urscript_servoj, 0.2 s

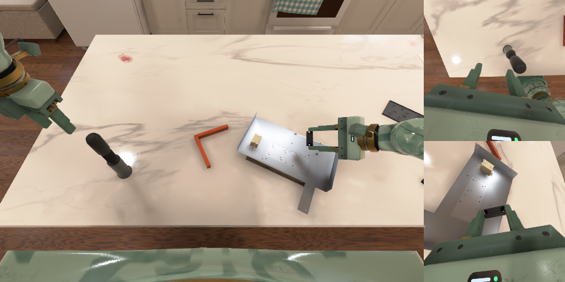R joints 27 73 -48 103 119 -37 85, 454 -307 104, 42 62 -67, 84 2 54, 45. L joints 66 72 -55 119 127 -123 72, 401 353 244, 0 0 -100, -25 -97 0, 54. Torso joints 339. Base. Head 0 58. Camera 135 0 601, 53 0 -85, 0 -100 0
servoj([0.4761, 1.2701, -0.8433, 1.7949, 2.0728, -0.6382, 1.4786]) # right
rq_move(150) # right
servoj([1.1511, 1.2493, -0.9671, 2.0787, 2.2105, -2.1452, 1.2563]) # left
rq_move(131) # left
set_torso([0.339])
set_base([0.000, 0.000, 0.0000])
set_head([0.0012, 1.0109])

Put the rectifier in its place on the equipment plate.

servoj([0.4918, 1.2513, -0.9064, 1.8402, 2.1011, -0.5780, 1.8034]) # right
rq_move(173) # right
